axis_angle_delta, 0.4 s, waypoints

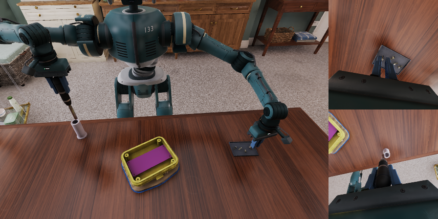R 318 -289 1055, 0 0 -100, 0 -100 0, 30. L 466 507 810, -1 1 -100, 21 -98 -1, 12. Base. Camera 897 65 1462, -73 6 -68, 8 100 0

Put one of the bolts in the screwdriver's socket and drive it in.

right position: 8.5 13.5 0.5; rotation: 0.39 -0.43 -0.81 0.1; gripper: 0.0
left position: 0.0 0.0 -0.9; rotation: 0.98 -0.06 0.20 0.3
